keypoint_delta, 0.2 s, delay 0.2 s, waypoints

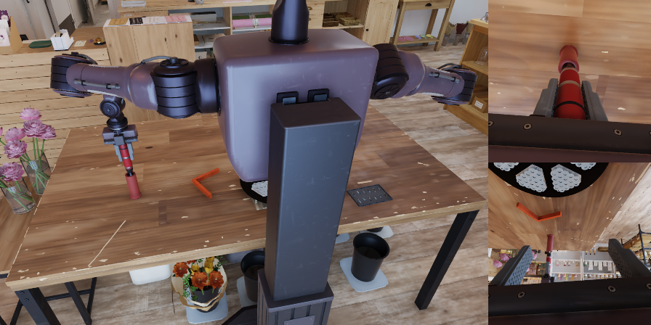R 186 617 1042, -70 69 -15, 29 9 -95, 100. L -444 695 1031, 1 100 0, 98 0 19, 30. Base. Camera 1644, -1 58 82, 100 1 0

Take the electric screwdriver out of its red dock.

R447552489510527467640580565 L497417501473500494530500505 B500500500
